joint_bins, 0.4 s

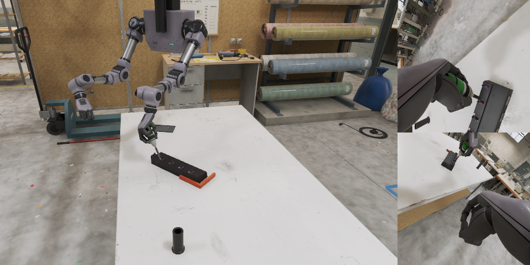R joints 28 7 73 39 -83 -61, 580 -229 141, 0 1 -100, 50 87 0, 0, tips 15 41 108, 21 50 109, 5 43 70, -11 41 62, -27 38 56. L joints 38 -6 57 -5 -73 -45, 641 243 160, -6 44 -90, -72 60 35, 27, tips 14 -25 124, 22 -68 125, 5 -68 125, -12 -43 56, -28 -40 51. Torso joints 563. Base. Camera 1688 965 831, -82 -36 -45, -41 91 2

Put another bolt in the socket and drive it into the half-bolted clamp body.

128 128 128 128 128 128 1 128 128 128 128 128 128 128 128 128 128 128 128 128 128 128 128 125 136 126 120 129 33 128 128 128 128 128 128 128 128 128 128 128 128 128 128 128 128 128 128 128
